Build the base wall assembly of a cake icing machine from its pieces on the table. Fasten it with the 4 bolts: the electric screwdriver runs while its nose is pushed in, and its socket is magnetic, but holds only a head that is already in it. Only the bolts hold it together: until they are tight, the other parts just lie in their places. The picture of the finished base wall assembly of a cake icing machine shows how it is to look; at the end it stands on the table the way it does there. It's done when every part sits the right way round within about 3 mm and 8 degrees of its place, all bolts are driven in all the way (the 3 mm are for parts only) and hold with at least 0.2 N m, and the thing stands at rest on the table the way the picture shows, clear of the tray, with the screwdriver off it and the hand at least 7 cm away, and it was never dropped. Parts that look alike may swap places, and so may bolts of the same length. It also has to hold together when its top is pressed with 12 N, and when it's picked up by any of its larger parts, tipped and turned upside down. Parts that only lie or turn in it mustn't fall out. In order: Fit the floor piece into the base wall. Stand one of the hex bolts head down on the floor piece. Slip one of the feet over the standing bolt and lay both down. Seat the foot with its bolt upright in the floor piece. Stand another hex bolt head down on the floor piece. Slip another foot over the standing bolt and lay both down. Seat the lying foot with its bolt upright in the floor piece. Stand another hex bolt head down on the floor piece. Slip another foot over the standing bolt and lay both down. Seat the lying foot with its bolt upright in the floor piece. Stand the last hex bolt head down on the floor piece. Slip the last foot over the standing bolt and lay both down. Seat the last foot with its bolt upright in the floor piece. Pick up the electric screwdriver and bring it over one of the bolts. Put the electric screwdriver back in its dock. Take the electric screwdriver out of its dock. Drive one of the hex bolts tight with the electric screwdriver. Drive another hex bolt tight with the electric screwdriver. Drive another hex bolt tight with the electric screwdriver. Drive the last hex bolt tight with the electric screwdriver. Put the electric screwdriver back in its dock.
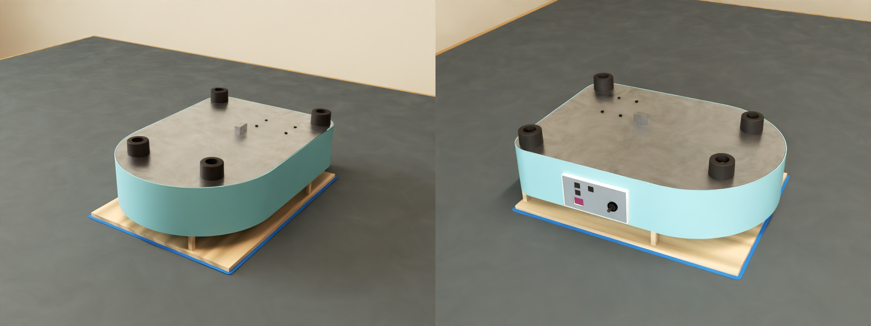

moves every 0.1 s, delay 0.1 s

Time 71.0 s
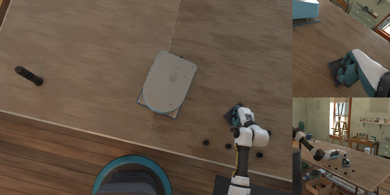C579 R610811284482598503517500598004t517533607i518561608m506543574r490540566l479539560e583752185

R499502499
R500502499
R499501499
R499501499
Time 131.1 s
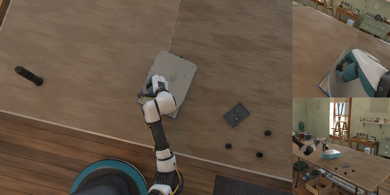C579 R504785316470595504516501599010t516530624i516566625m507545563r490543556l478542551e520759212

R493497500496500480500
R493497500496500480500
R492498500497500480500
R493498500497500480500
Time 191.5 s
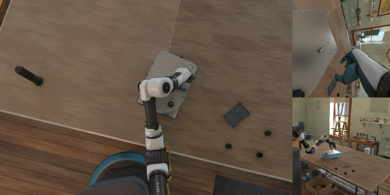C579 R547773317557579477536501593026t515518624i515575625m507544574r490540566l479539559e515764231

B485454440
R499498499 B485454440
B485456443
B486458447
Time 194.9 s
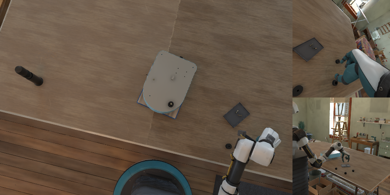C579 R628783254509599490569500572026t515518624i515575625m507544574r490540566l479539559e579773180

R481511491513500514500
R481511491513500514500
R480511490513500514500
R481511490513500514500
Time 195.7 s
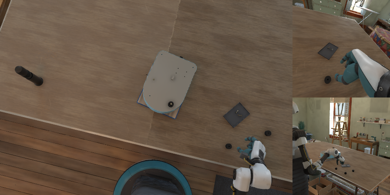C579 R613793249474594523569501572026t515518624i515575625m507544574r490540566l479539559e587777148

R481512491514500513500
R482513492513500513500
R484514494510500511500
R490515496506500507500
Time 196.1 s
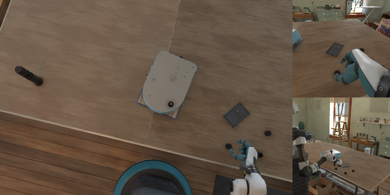C579 R604798246457580541569500573026t515518624i515575625m507544574r490540566l479539559e589775132

R495514499503500503500
R498508500
hold
hold
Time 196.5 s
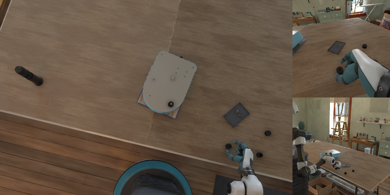C579 R602803245453576544569500572026t515518624i515575625m507544574r490540566l479539559e586775128

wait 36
R499502501
R499506502t500501500i500498500
R499509503t500504500i500496500m500500499
R499510502t500506499i500494499m500500497r500500497l500500498
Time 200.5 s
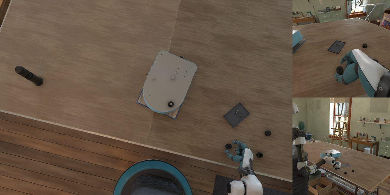C579 R602804246453576544569500573026t515519624i515575625m507544574r490540566l479539559e585776129

R499509501t500507499i501494499
R498508500t500506499i501494499m500500497r500500497l501500497
R498505500t500497501i500503501m500500502r500500502l500500502
Rr500500502l500500502
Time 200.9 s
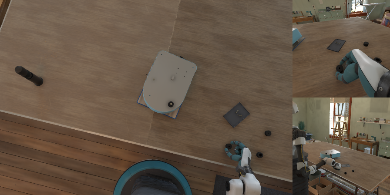C579 R602808246453576544569500573015t515526623i516568624m507544571r490540563l479539557e583777130

hold
Rt500501500i500498500r500500501l500500501
Rt500505500i500495500
hold
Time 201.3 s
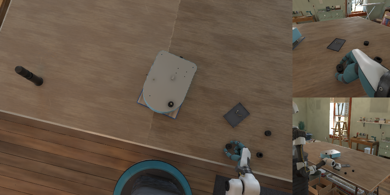C579 R602809246453576544569500573020t515522624i516571625m507544574r490540565l479539559e583777130

Rt500504500i500495500
Rt500504500i500495500
Ri500495500
Rt500501500i500498500
Rt500505499i500494498m500500499r500500499l500500499
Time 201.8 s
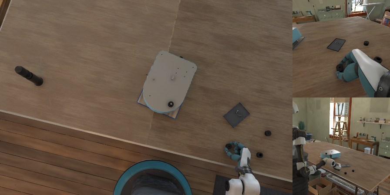C579 R602809246453576544569500573013t516527624i515566626m507544574r490540566l479539560e583777130

Rt500506498i501493497m500500497r500500497l501500497
Rt500509498i501491498
Rm500500497r500500497
Ri501493499m500500497r500500497l500500498
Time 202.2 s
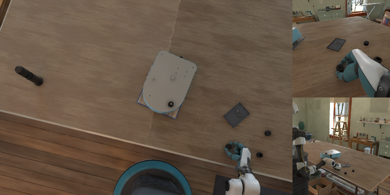C579 R602809246453576544569500573012t515527624i515564625m507544571r490540563l479539557e583777130

Ri501492498m500500497l500500498
Rm500500497r500500497l500500498
R500499500m500500497l500501498
Rm500500497r500501498l500501498
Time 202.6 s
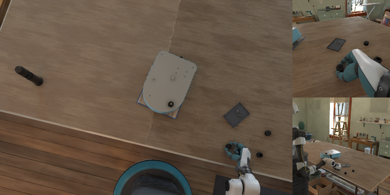C579 R602809246453576544569500573011t515528624i515564626m507544567r490540560l479539555e583777130

hold
Rt500508498l500501499
Rr499501499l500501499
hold
Rr500501499
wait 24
R500492500
R501482500
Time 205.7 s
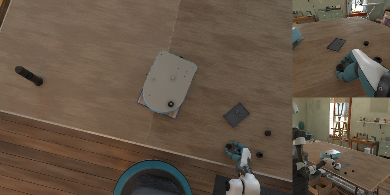C579 R602809246453576544569500573011t515528624i515564626m507544565r490542557l478541552e583777130

R510472501500501500500
R521469503500503500500
R533466506500504500500
R540465508500505500500
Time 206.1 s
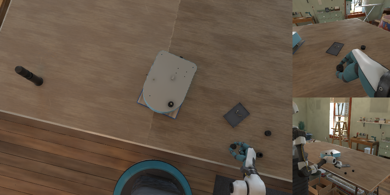C579 R606800246454576545570500571011t515528624i515564626m507544565r490542557l478541552e591773129

R544463509500505500500
R543465508500506500500
R544464508500506500500t501508499
R545465507500506500500
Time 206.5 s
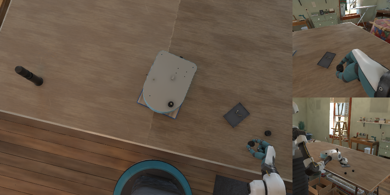C579 R623787249457576548575501566011t515528624i515564626m507544565r490542557l478541552e611761130

R543466507500505499500
R539468506500505499500t501508498
R529480505500504500500
R516496503
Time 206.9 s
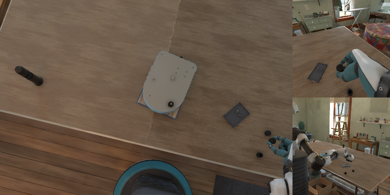C579 R641774252461577551580501560011t515527625i515564626m507544565r490542557l478541552e625745133

R506505501
hold
hold
R499499500
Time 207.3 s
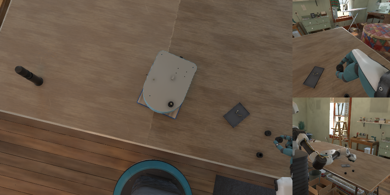C579 R646774253461576552581501559011t515528624i515564626m507544565r490542557l478541552e626745134

hold
hold
hold
B501505507
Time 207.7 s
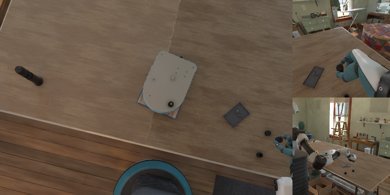C579 R646774253462576552581501559011t515528624i515564626m507544565r490542557l478541552e625745135

B504515519
B507526533
B509537546
B510546557
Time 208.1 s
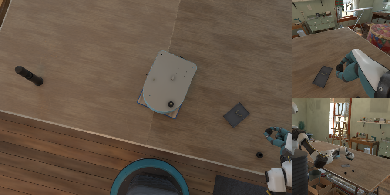C579 R632774266458576549576501565011t515528624i515564626m507544565r490542557l478541552e621745143

B511553566
B512557572
B512558574
B512558573
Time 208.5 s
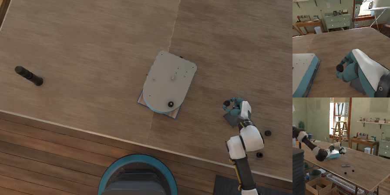C579 R591774294450576541564501577011t515528624i515564626m507544565r490542557l478541552e600745173

B512554569
B511549562
B509542553
B507532540
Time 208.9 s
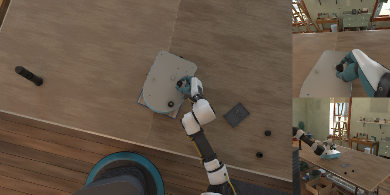C579 R539774317443577530547501588011t515528624i515564626m507544565r490542557l478541552e572745201

B505520525
B502508511
Rt501508498
hold
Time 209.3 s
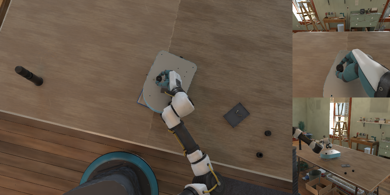C579 R516774323441577525539501592011t515528624i515564626m507544565r490542557l478541552e559744210

hold
hold
hold
hold
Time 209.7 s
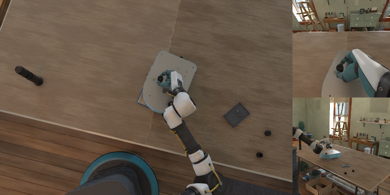C579 R517774323440576525539501592011t515528624i515564626m507544565r490542557l478541552e559745210

hold
hold
hold
hold
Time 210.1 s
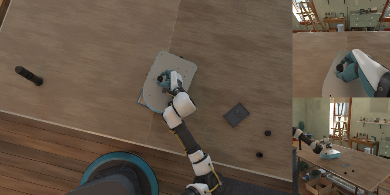C579 R517774323441576525539501592011t515528624i515564626m507544565r490542557l478541552e559745210

hold
R499500499
R499506499
R499514499
R499516500
R500514500
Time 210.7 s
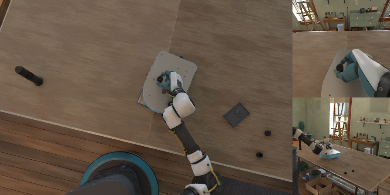C579 R516777323441576525539501592011t515528624i515564626m507544565r490542557l478541552e558748210

R499508499501501500500
hold
R499499499
hold
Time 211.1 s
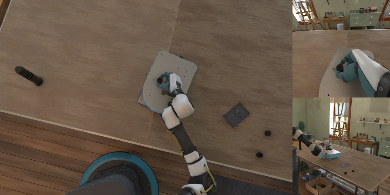C579 R516781323441576526540500592011t515528624i515564626m507544565r490542557l478541552e555751208

hold
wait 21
R498499500
R492499503501500500500
R486499506502500500500
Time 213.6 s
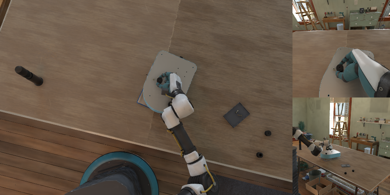C579 R516781323441576526540500592011t515528624i515564626m507544565r490542557l478541552e555752209

R482499507
R484501506502500500500
R489504504
R495506501
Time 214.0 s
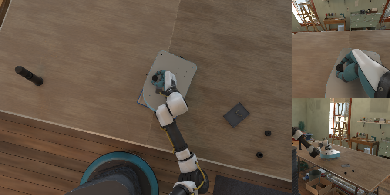C579 R510782326440575528540498592011t515528624i515564626m507544565r490542557l478541552e547759211

R498504499
hold
hold
hold
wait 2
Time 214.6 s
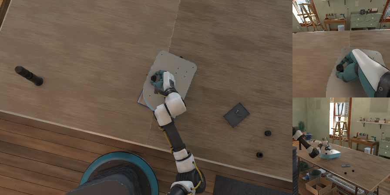C579 R509784326440575528540498592011t515528624i515564626m507544565r490542557l478541552e544761211

R499499500
R499500500
hold
R500500499
hold
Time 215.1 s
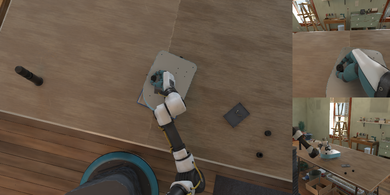C579 R509784326440575528540498592011t515528624i515564626m507544565r490542557l478541552e544762211

R499500499
R499500499
R499500499
R499498499
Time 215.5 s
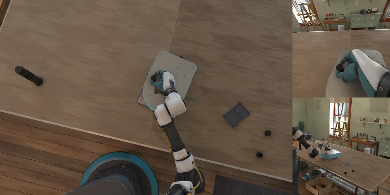C579 R509785326440575528540498592011t516528624i515564626m507544565r490542557l478541552e544762211

Rt500508498
hold
hold
hold
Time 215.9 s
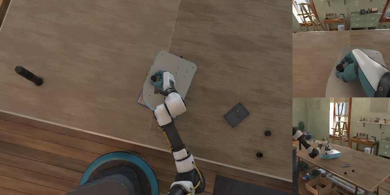C579 R509785326440575528540498592011t516528624i515564626m507544565r490542557l478541552e544762211

hold
hold
Rt500508498
R499497499
